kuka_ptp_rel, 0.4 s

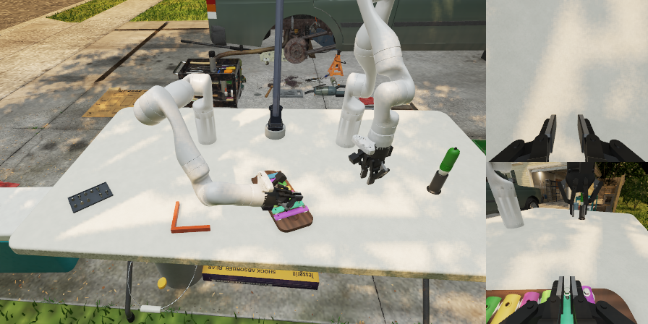R joints -5 76 -36 79 -39 56 131, 486 69 60, -37 85 -36, 92 40 -1, 8. L joints 23 26 29 120 -20 39 -95, 420 320 111, 0 0 -100, -91 -41 0, 30. Camera 1209 -29 790, -78 -9 -62, -9 100 -3

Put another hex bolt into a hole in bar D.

R: PTP_REL {A1 0.12, A2 0.23, A3 0.03, A4 -0.25, A5 0.03, A6 0.00, A7 0.02}
R: GRIP(5.3)
